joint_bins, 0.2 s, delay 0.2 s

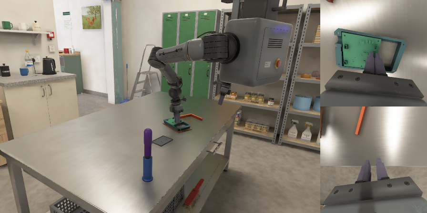R joints 87 76 -112 119 -56 -11 -78, 381 -344 141, 13 16 -98, 46 -88 -8, 20. L joints 82 8 -121 78 -51 3 -114, 466 16 48, -5 -13 -99, -99 11 3, 6. Torso joints 466. Base. Camera -503 957 561, 74 -60 -29, -62 -78 3

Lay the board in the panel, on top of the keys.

128 128 128 128 128 128 128 55 128 121 126 122 122 127 131 0 128 128 128 128
